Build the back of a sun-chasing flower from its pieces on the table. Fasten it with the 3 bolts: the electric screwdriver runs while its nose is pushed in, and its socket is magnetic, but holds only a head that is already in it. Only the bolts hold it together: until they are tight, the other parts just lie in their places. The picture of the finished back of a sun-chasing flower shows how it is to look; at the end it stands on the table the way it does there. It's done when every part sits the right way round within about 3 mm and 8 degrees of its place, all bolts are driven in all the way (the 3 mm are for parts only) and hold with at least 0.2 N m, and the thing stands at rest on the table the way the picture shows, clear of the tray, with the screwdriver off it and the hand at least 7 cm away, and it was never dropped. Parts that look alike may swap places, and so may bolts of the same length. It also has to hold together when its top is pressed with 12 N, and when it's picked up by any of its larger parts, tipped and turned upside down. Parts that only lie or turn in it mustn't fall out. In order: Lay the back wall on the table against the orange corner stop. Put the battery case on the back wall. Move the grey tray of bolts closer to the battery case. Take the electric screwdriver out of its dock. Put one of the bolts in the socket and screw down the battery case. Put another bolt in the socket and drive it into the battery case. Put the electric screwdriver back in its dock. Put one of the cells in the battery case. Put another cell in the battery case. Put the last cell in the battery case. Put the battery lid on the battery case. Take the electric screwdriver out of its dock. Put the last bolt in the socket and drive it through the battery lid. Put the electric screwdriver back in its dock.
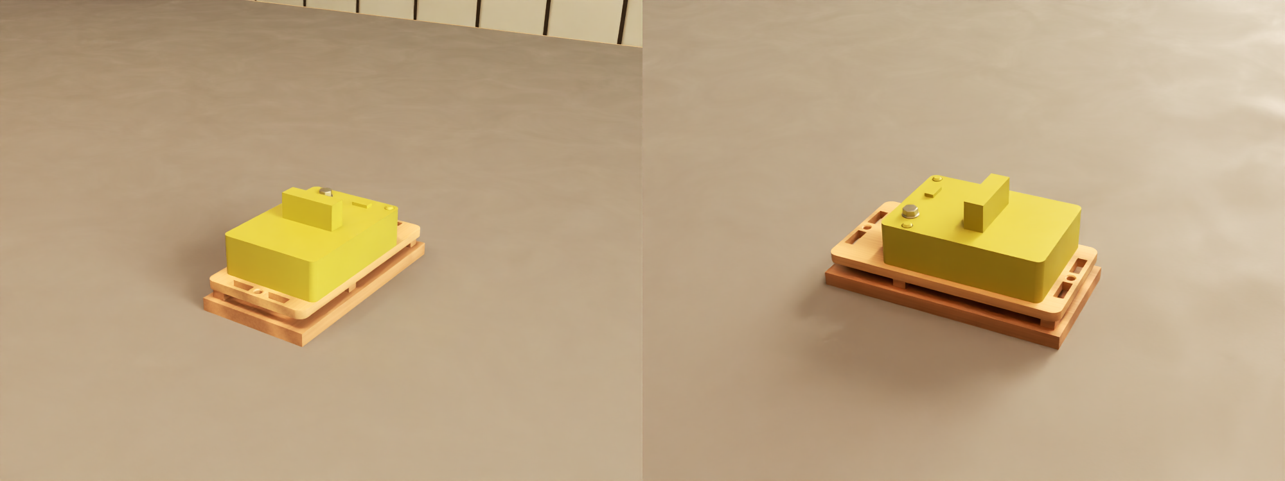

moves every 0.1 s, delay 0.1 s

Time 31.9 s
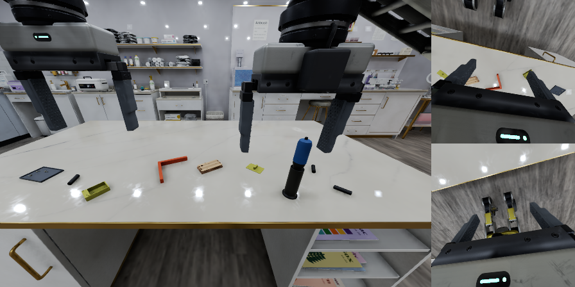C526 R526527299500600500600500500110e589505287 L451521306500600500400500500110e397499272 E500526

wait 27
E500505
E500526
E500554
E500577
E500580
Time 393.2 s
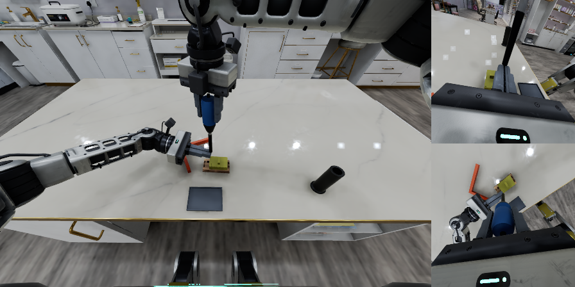C548 R495559325500600501587500450037e564506303 L496598326597518484484500401002e399565281 E500548

R499499500499524501500
R500500501500524501500
R500499501500525501500
R501499500500525500500
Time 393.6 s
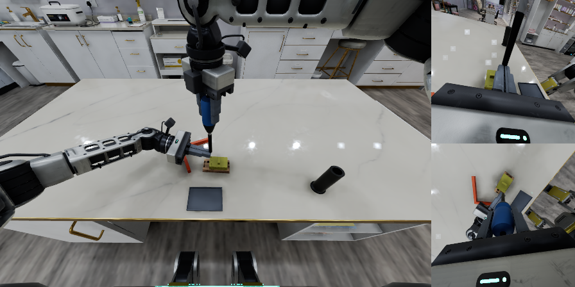C548 R495559326500600501563500423037e564505303 L496598326597518485484500401001e399565281 E500548

R501499500500522500500
R500499499500510500500
R500499500500498500500
R500499500500491500500e500498500
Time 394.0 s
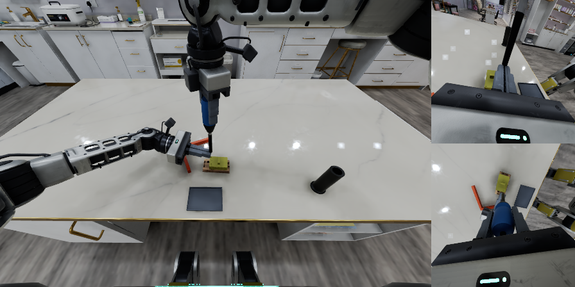C548 R496559326500600501544500410037e564503302 L496598326597518485484500401002e399565281 E500548

R500499500500491500500
R500499499500494500500
hold
R500499500
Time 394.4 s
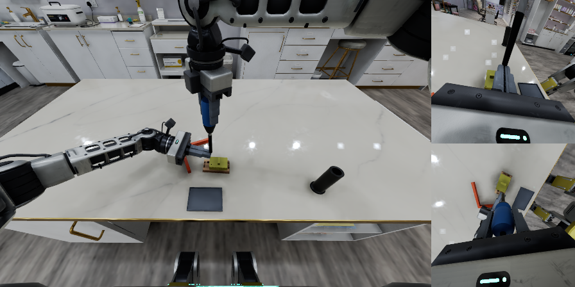C548 R495560325500600501553500415037e564504302 L496598326597518485484500401002e399565281 E500548

hold
hold
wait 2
L500501500500500500540
L500501500500500500540
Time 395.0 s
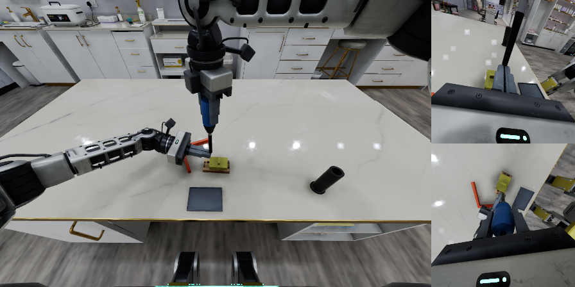C548 R495560326500600500553500415037e564504302 L496598326597518485484500401002e399565281 E500548

L500500499500500500540
L500500499500500500526
L500500500
hold
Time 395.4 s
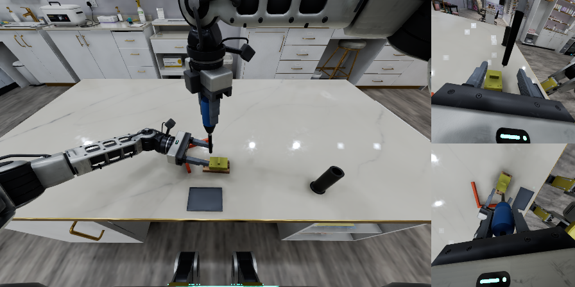C548 R495560326500600500553500415037e564504302 L496599326597518485484500401064e399566281 E500548

hold
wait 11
L495501500
L490502501500500501500
R500500500500497500500 L489508503501498506500
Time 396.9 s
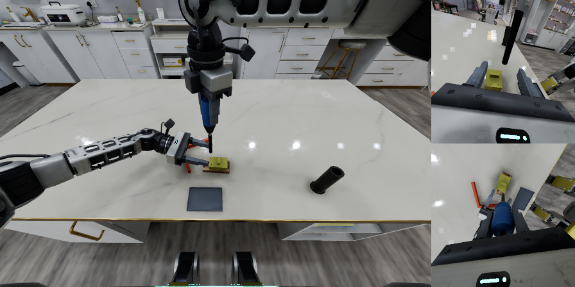C548 R495560326500600500553500415037e564504302 L494599326597518485484500401064e399565281 E500548

R500502499500493500500 L492515504502497512460
R500503499500489500500 L496520504502496516460
R500504500500485500500 L498522504502496517460
R500505500500483500500 L499522503502496516481
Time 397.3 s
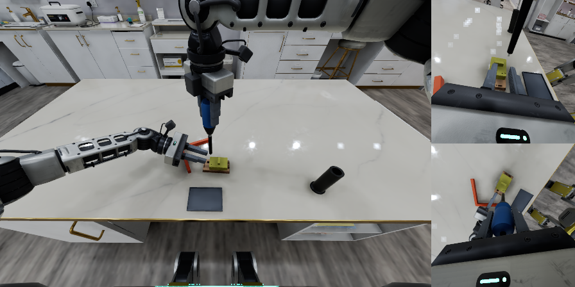C548 R495561325500600500563500423038e564505303 L492606327593535490489500401024e397562281 E500548

R500505499500482500500 L499520503501496513500
R500505500500482500500 L499517502501498508500
R500505500500482500500 L500513500
R500505500500482500500 L500510499
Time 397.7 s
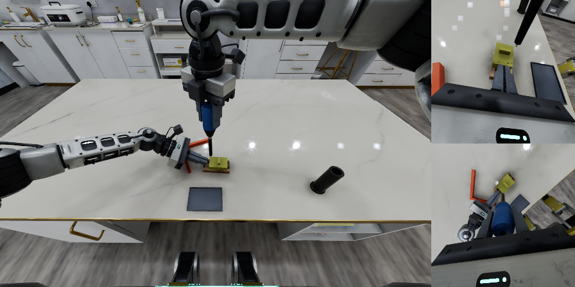C548 R495564326500600500582500442038e564507304 L491614328587550494493500400003e397559283 E500548

R500505500500482500500 L500508500
R500505500500482500500 L500507500
R500505499500483500500 L499508499
R500505499500483500500
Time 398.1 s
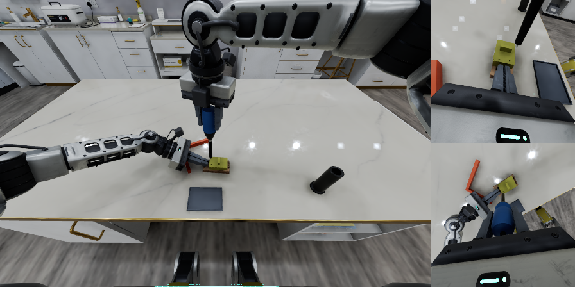C548 R495566325500600500594500466038e565510305 L491616329587549494493501400003e398560284 E500548

R500505500500482500500
R500505500499482500500
R499505500499482500500
R499505501500482500500e499502500
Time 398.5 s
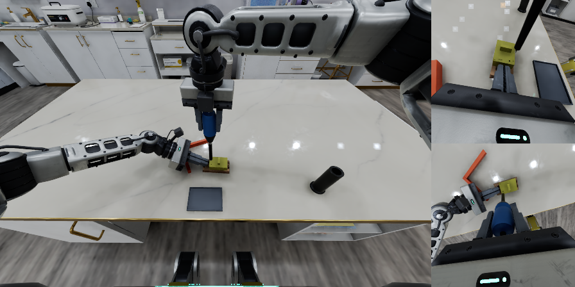C548 R495569325500600500600500492038e565513305 L491616329587548494493501400003e398561283 E500548

R499505501500482500500
R500505501500483500500
R500505501500483500500
R500504501500486500500
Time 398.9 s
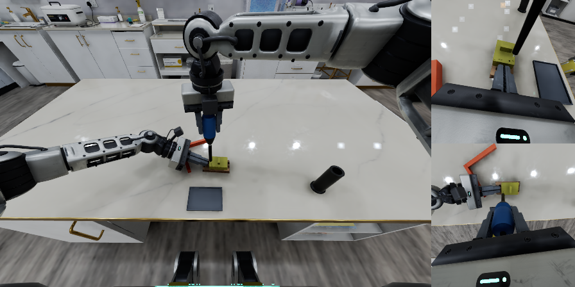C548 R495571325500600500598500519038e565514305 L491615329587548494493501400003e398561283 E500548

R500503501500490500500
R500501501500495500500
hold
hold
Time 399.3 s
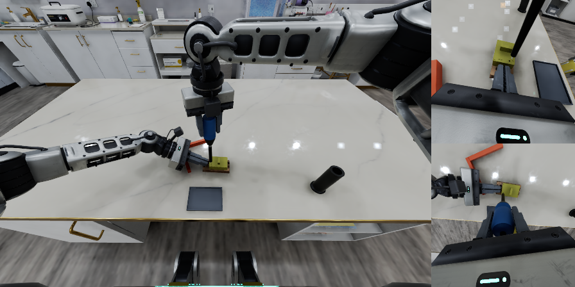C548 R495572325500600500595500531037e565515306 L491615329587548494493501400003e398561283 E500548

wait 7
R500500500
R500502500
R500503501
R501504502
R501504502
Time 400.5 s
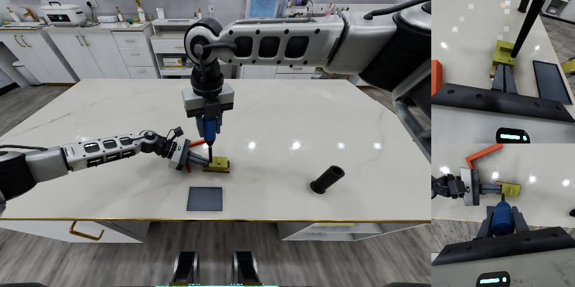C548 R495573325500600500595500531037e565516306 L491615329587548494493501400003e398561283 E500548

R501503501
R500502500
R500501500
R500501501
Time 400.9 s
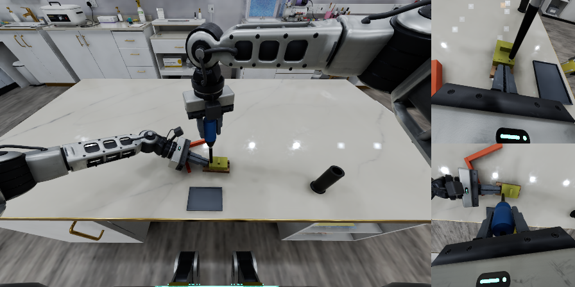C548 R496574326500600500595500531037e565516306 L491615329587548494493501400003e398561283 E500548

hold
R500501500
hold
R500500501
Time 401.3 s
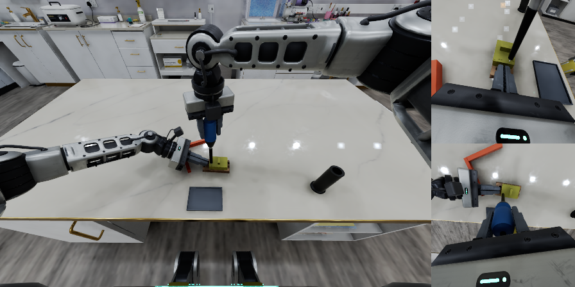C548 R496575326500600500595500531037e565517306 L491615329587548494493501400003e398561283 E500548

R500500501
hold
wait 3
R500500501
R500502501
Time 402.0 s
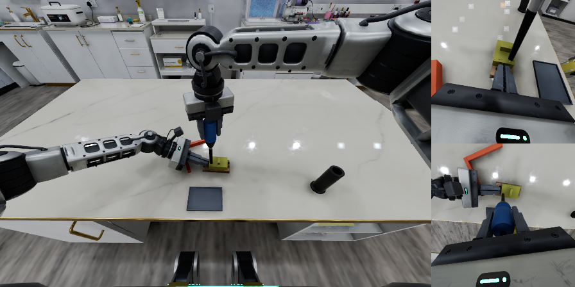C548 R496575326500600500595500531037e565517306 L491615329587548494493501400003e398561283 E500548

R500503500
R500502500
R500501501
L499508499
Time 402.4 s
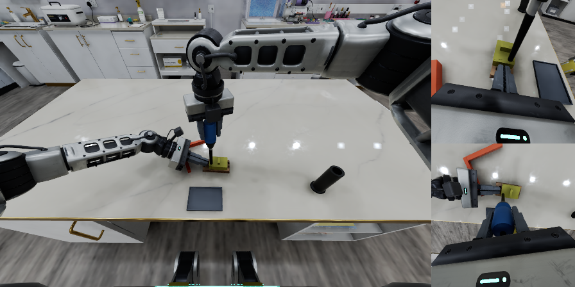C548 R496576326500600500595500531037e565517306 L491615329587548494493501400003e398561283 E500548

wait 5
R500502501
hold
hold
R501503500
hold
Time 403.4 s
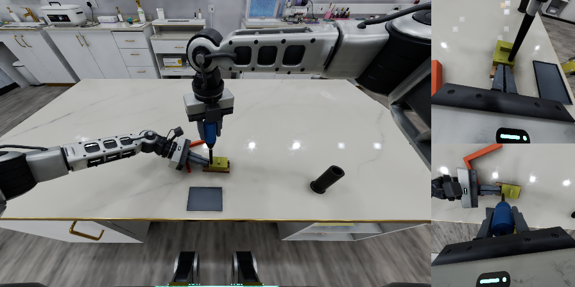C548 R496576326500600500595500531037e565517306 L491615329587548494493501400003e398561284 E500548

hold
R500503501
hold
R500504501
hold
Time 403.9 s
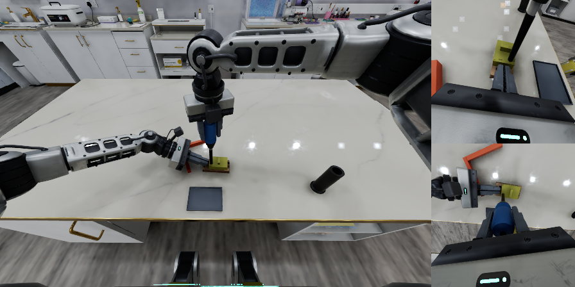C548 R496577326500600500595500531037e565518306 L491615329587548494493501400003e398561284 E500548

hold
R500504501
hold
hold
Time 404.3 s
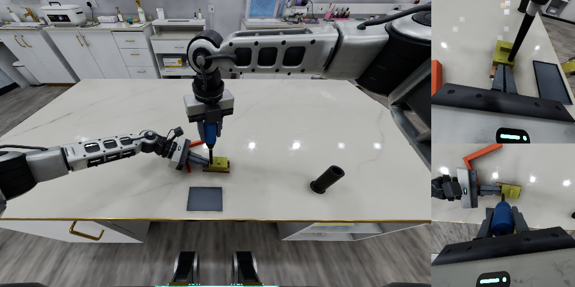C548 R496577326500600500595500531037e565518306 L491615329587548494493501400003e398561284 E500548

hold
R500504500
hold
R500504501
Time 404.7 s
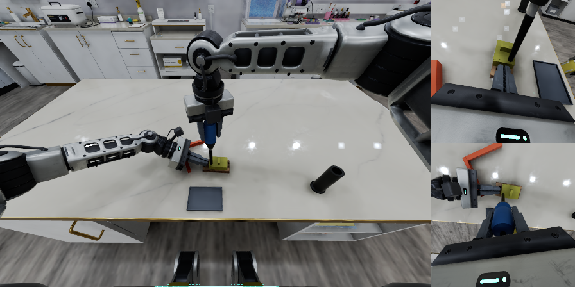C548 R496577326500600500595500531037e565518306 L491615329587548494493501400003e398561284 E500548

R500504501
hold
hold
R500505500
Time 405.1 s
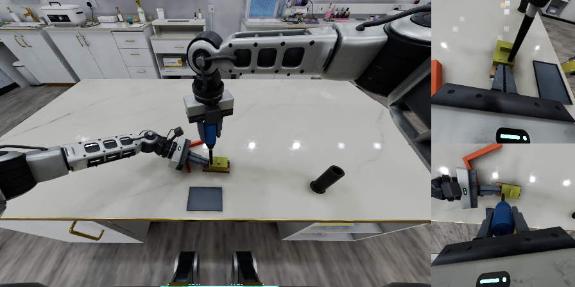C548 R496577326500600500595500531037e565518306 L491615329587548494493501400003e398561284 E500548

hold
hold
hold
hold
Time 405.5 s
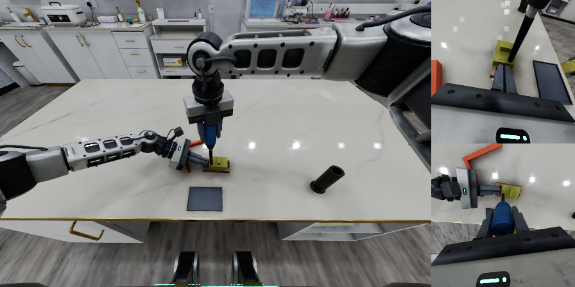C548 R496578326500600501595500531037e565518306 L491615329587548494493501400003e398561284 E500548

hold
hold
hold
hold
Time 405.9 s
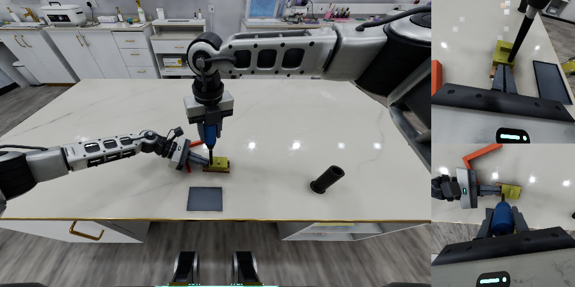C548 R496578326500600501595500531037e565518306 L491615329587548494493501400003e398561284 E500548

hold
hold
hold
hold
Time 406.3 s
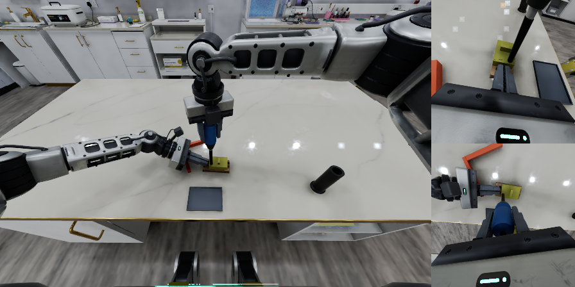C548 R496578326500600501595500531037e565518306 L491615329587548494493501400003e398561284 E500548

hold
hold
hold
hold
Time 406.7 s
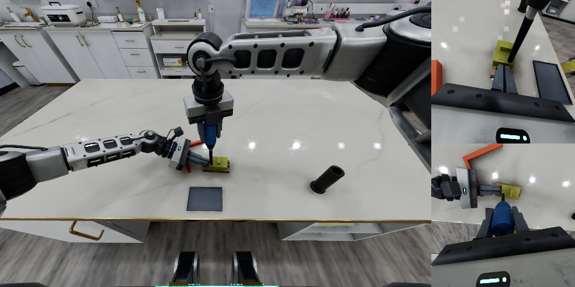C548 R496578326500600501595500531037e565518306 L491615329587548494493501400003e398561284 E500548

hold
hold
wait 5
R500501501
R500498501
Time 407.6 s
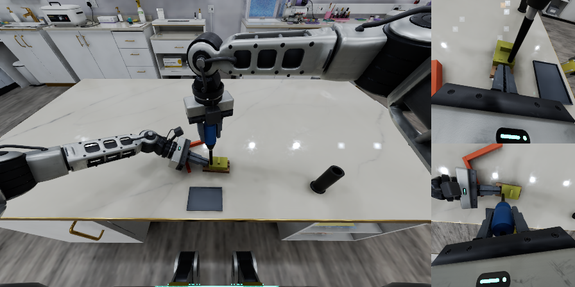C548 R496578326500600501595500531037e565518306 L491615329587548494493501400003e398561284 E500548

R500494501
R500491501
R500484501
R500481500
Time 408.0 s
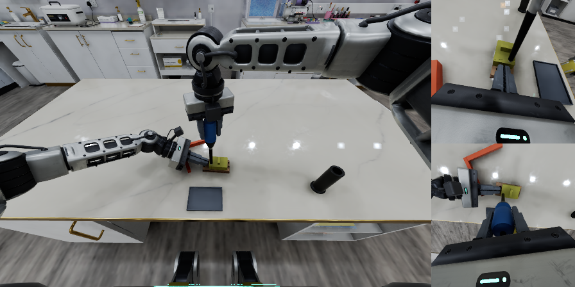C548 R496575326500600500595500531037e565517306 L491615329587548494493501400003e398561283 E500548

R500482500 L499504498
R500484500 L499498498
R500490500 L499496499
hold
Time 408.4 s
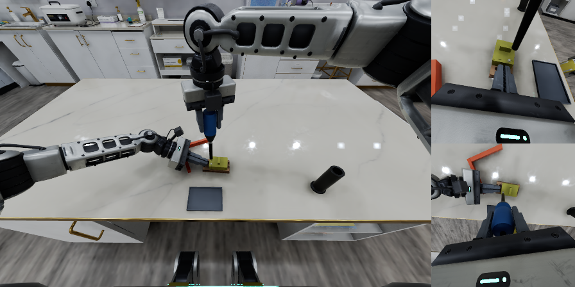C548 R496568325500600500595500531037e565514305 L491614328587549494493500400003e398560283 E500548

hold
hold
hold
hold
hold
R500499500
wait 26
R500496500 L498498500
R500490500 L494494500e496492499
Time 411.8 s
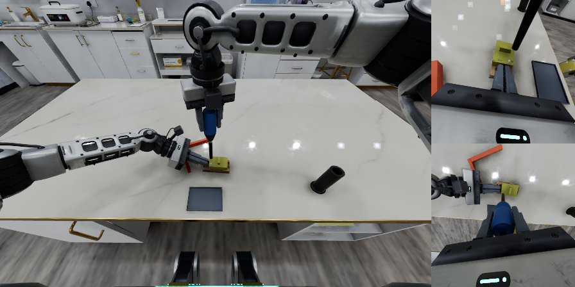C548 R496567325500600500595500531037e565513305 L491614328587550494493500400003e397559283 E500548

R506483499500501500500 L488489501500500502500
R517478496500503500500 L482484502500500506500
R532481493500505500500 L481484502500500511500
R544489490500507500500 L483486501501500515500
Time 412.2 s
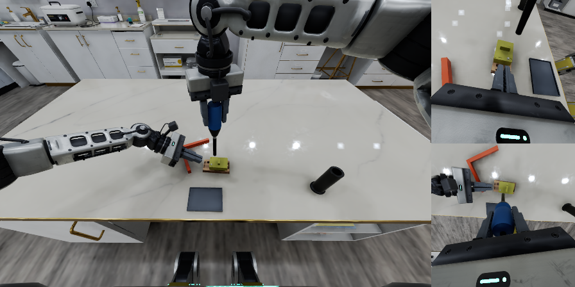C548 R501561324500600500596500528037e568511304 L485610329583555494493500400003e394554283 E500548

R551494489500509500500e548497482 L485489500501500517500
R552495489500509500500 L485490501501500518500
R551495490499509500500 L482488501501500518500
R550496490499509500500 L479485500502500518500
